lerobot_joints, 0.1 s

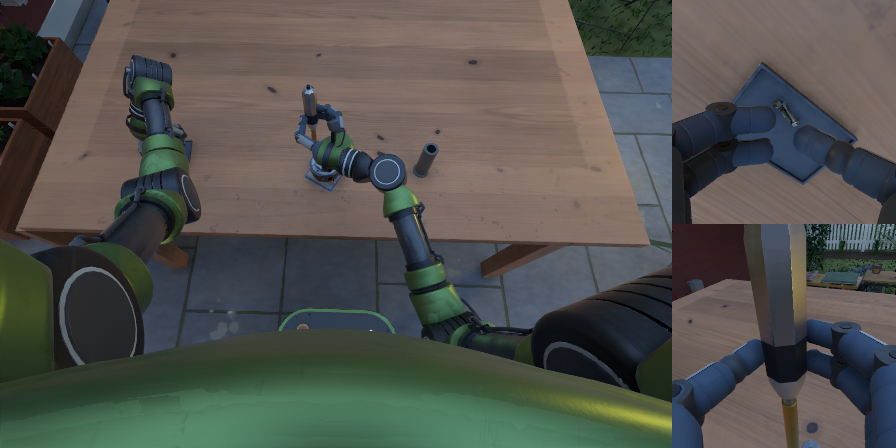R joints -21 -3 107 70 -51 26, 583 73 226, 88 46 -12, 47 -88 3, 22, tips 0 -19 144, 12 20 146, -12 20 145. L joints 21 37 53 -38 -102 -76, 598 488 48, 0 -1 -100, -63 77 -1, 11, tips 0 15 129, 12 -13 130, -12 -13 130. Torso joints 606. Base. Camera 90 3 825, 36 1 -93, 3 -100 0
{"right_j1.pos": -20.8, "right_j2.pos": -2.9, "right_j3.pos": 106.6, "right_j4.pos": 70.1, "right_j5.pos": -50.8, "right_j6.pos": 26.4, "right_grip.pos": 18, "right_thumb_x.pos": 0.0, "right_thumb_y.pos": -19.4, "right_thumb_z.pos": 143.6, "right_index_x.pos": 11.5, "right_index_y.pos": 19.9, "right_index_z.pos": 145.7, "right_middle_x.pos": -11.5, "right_middle_y.pos": 19.7, "right_middle_z.pos": 145.4, "left_j1.pos": 20.7, "left_j2.pos": 37.1, "left_j3.pos": 53.0, "left_j4.pos": -38.4, "left_j5.pos": -101.8, "left_j6.pos": -75.6, "left_grip.pos": 9, "left_thumb_x.pos": 0.0, "left_thumb_y.pos": 14.5, "left_thumb_z.pos": 129.2, "left_index_x.pos": 11.5, "left_index_y.pos": -13.4, "left_index_z.pos": 130.4, "left_middle_x.pos": -11.5, "left_middle_y.pos": -13.5, "left_middle_z.pos": 130.2, "t1.pos": 605.5, "forward.pos": 0.0, "left.pos": 0.0, "turn_left.pos": 0.0}

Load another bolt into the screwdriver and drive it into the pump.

{"right_j1.pos": -20.8, "right_j2.pos": -2.9, "right_j3.pos": 106.6, "right_j4.pos": 70.1, "right_j5.pos": -50.8, "right_j6.pos": 26.4, "right_grip.pos": 6, "right_thumb_x.pos": 0.0, "right_thumb_y.pos": 3.9, "right_thumb_z.pos": 133.3, "right_index_x.pos": 11.5, "right_index_y.pos": -0.9, "right_index_z.pos": 136.8, "right_middle_x.pos": -11.5, "right_middle_y.pos": -1.1, "right_middle_z.pos": 136.6, "left_j1.pos": 20.6, "left_j2.pos": 37.0, "left_j3.pos": 51.1, "left_j4.pos": -38.6, "left_j5.pos": -99.5, "left_j6.pos": -75.4, "left_grip.pos": 9, "left_thumb_x.pos": 0.0, "left_thumb_y.pos": 14.4, "left_thumb_z.pos": 129.1, "left_index_x.pos": 11.5, "left_index_y.pos": -14.0, "left_index_z.pos": 130.5, "left_middle_x.pos": -11.5, "left_middle_y.pos": -14.1, "left_middle_z.pos": 130.2, "t1.pos": 605.6, "forward.pos": -0.2, "left.pos": 0.0, "turn_left.pos": 0.0}
